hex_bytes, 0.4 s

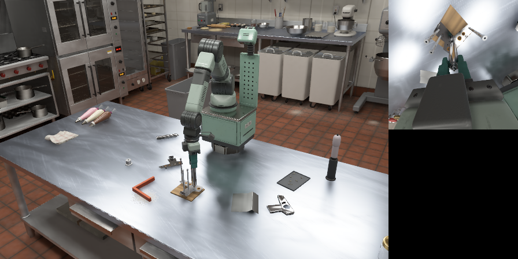R -37 798 1316, 0 100 0, -25 0 97, 24. Camera 947, -2 43 90, 100 4 0

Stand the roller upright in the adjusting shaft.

7FE80083E800800800FFC
